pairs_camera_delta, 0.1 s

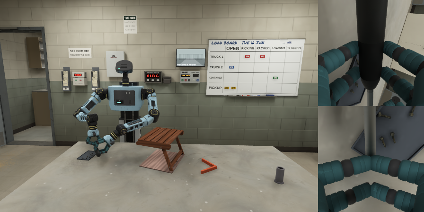R -505 308 1465, 0 98 18, -90 8 -44, 0, tips 19 -5 109, 19 4 109, -19 5 109, -19 -6 109. L -440 315 1345, -73 63 -26, -51 -76 -40, 22, tips 19 19 130, 19 -19 130, -19 -19 130, -19 19 130. Base. Camera 625, 0 -98 -18

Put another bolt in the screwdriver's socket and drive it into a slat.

R: position x=+1 y=+0 z=-1 thumb thumb_x=+0 thumb_y=+5 thumb_z=-4 index index_x=+0 index_y=-8 index_z=-6 middle middle_x=+0 middle_y=-9 middle_z=-7 ring ring_x=+0 ring_y=+9 ring_z=-7 | L: position x=-2 y=-1 z=+2 rotation rx=+0.2 ry=+0.2 rz=+0.2 grip=-15 thumb thumb_x=+0 thumb_y=-22 thumb_z=-9 index index_x=-1 index_y=+36 index_z=-22 middle middle_x=-1 middle_y=+37 middle_z=-23 ring ring_x=-1 ring_y=-35 ring_z=-20 | base forward=+0 left=+0 turn_left=+0.0
